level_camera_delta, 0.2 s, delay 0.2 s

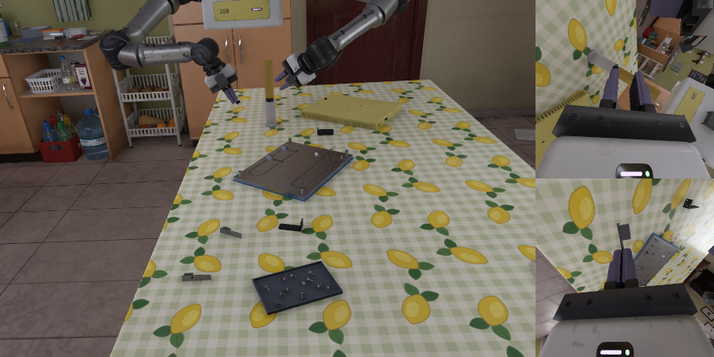R -138 427 1385, 44 90 -4, 89 -43 15, 1. L 27 381 1383, -68 59 43, -49 -81 33, 21. Base. Camera 571, -3 47 88, 100 6 0

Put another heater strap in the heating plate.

R585476486534549474499 L495504504501499500500 B500500500
